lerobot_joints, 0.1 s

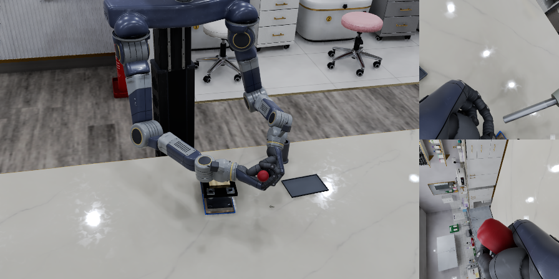R joints -1 34 -25 59 109 -34 42, 636 94 256, 11 87 48, 81 20 -55, 0, tips 35 62 103, 20 36 71, 5 36 68, -10 32 63, -22 31 60. L joints 66 17 -73 97 40 -60 78, 516 98 99, 22 -90 -39, -66 -43 61, 0, tips 17 -42 106, 19 -50 108, 6 -44 66, -10 -42 59, -21 -40 53. Torso joints 591. Base. Camera 1620 -558 1149, -76 32 -57, 38 93 2
{"right_j1.pos": -0.7, "right_j2.pos": 33.9, "right_j3.pos": -24.6, "right_j4.pos": 58.5, "right_j5.pos": 109.2, "right_j6.pos": -33.7, "right_j7.pos": 41.8, "right_grip.pos": 0, "right_thumb_x.pos": 35.0, "right_thumb_y.pos": 62.5, "right_thumb_z.pos": 103.0, "right_index_x.pos": 19.5, "right_index_y.pos": 35.6, "right_index_z.pos": 70.7, "right_middle_x.pos": 5.2, "right_middle_y.pos": 36.4, "right_middle_z.pos": 68.2, "right_ring_x.pos": -9.5, "right_ring_y.pos": 32.3, "right_ring_z.pos": 62.9, "right_little_x.pos": -22.3, "right_little_y.pos": 31.3, "right_little_z.pos": 60.0, "left_j1.pos": 65.6, "left_j2.pos": 16.5, "left_j3.pos": -73.0, "left_j4.pos": 96.7, "left_j5.pos": 40.0, "left_j6.pos": -59.7, "left_j7.pos": 77.6, "left_grip.pos": 0, "left_thumb_x.pos": 16.8, "left_thumb_y.pos": -42.0, "left_thumb_z.pos": 106.3, "left_index_x.pos": 19.4, "left_index_y.pos": -50.0, "left_index_z.pos": 107.8, "left_middle_x.pos": 6.0, "left_middle_y.pos": -44.0, "left_middle_z.pos": 66.0, "left_ring_x.pos": -9.9, "left_ring_y.pos": -42.0, "left_ring_z.pos": 58.6, "left_little_x.pos": -21.4, "left_little_y.pos": -40.4, "left_little_z.pos": 53.0, "t1.pos": 590.7, "forward.pos": 0.0, "left.pos": 0.0, "turn_left.pos": 0.0}

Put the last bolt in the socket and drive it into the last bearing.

{"right_j1.pos": -0.5, "right_j2.pos": 34.0, "right_j3.pos": -25.0, "right_j4.pos": 58.7, "right_j5.pos": 108.7, "right_j6.pos": -33.5, "right_j7.pos": 42.5, "right_grip.pos": 0, "right_thumb_x.pos": 34.0, "right_thumb_y.pos": 64.5, "right_thumb_z.pos": 102.1, "right_index_x.pos": 21.9, "right_index_y.pos": 45.6, "right_index_z.pos": 54.7, "right_middle_x.pos": 5.4, "right_middle_y.pos": 45.4, "right_middle_z.pos": 56.2, "right_ring_x.pos": -10.3, "right_ring_y.pos": 44.4, "right_ring_z.pos": 54.9, "right_little_x.pos": -22.8, "right_little_y.pos": 41.4, "right_little_z.pos": 48.1, "left_j1.pos": 65.7, "left_j2.pos": 16.5, "left_j3.pos": -73.0, "left_j4.pos": 96.7, "left_j5.pos": 40.0, "left_j6.pos": -59.7, "left_j7.pos": 77.6, "left_grip.pos": 0, "left_thumb_x.pos": 18.8, "left_thumb_y.pos": -51.8, "left_thumb_z.pos": 100.2, "left_index_x.pos": 21.5, "left_index_y.pos": -41.3, "left_index_z.pos": 101.2, "left_middle_x.pos": 5.9, "left_middle_y.pos": -44.0, "left_middle_z.pos": 66.2, "left_ring_x.pos": -9.9, "left_ring_y.pos": -41.9, "left_ring_z.pos": 58.4, "left_little_x.pos": -21.1, "left_little_y.pos": -40.5, "left_little_z.pos": 53.1, "t1.pos": 590.8, "forward.pos": 0.0, "left.pos": 0.2, "turn_left.pos": 0.0}
